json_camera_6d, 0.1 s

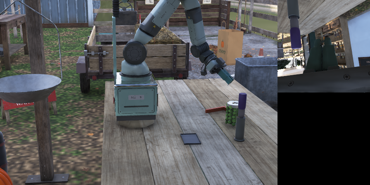R 444 -60 1778, 59 73 -34, 65 -19 73, 6. Camera 694, 0 -96 -28
{"arm": {"position": [0.444, -0.060, 1.778], "rotation": [-0.469, 0.659, 0.588, 0.653, -0.190, 0.733], "gripper": 0.006}}

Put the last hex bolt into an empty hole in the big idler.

{"arm": {"position": [0.471, -0.048, 1.811], "rotation": [-0.295, 0.776, 0.557, 0.775, -0.146, 0.615], "gripper": 0.003}}
